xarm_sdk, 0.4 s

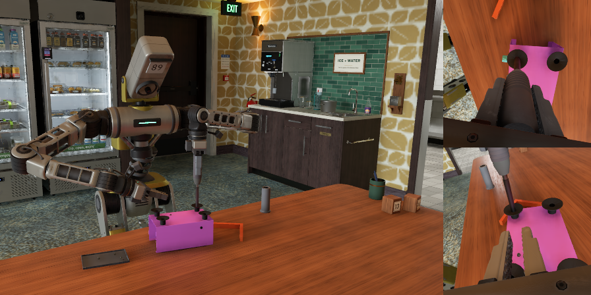R 376 -51 944, 9 93 -36, 100 -8 4, 14. L 379 87 1023, 0 -1 -100, 94 -34 0, 32. Base. Camera 1692 -629 1411, -83 52 -20, 53 85 2
right.set_servo_cartesian([375.7, -51.3, 944.1, 174.0, -68.8, 90.9])
right.set_gripper_position(106)
left.set_servo_cartesian([379.0, 86.7, 1022.6, 179.9, 0.7, 70.4])
left.set_gripper_position(246)
base.move(0.0, 0.0, 0.0)

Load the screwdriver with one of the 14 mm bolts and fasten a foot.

right.set_servo_cartesian([376.0, -51.3, 944.0, 174.0, -68.9, 90.8])
left.set_servo_cartesian([379.0, 86.7, 1019.3, 179.8, 1.0, 70.2])
left.set_gripper_position(171)
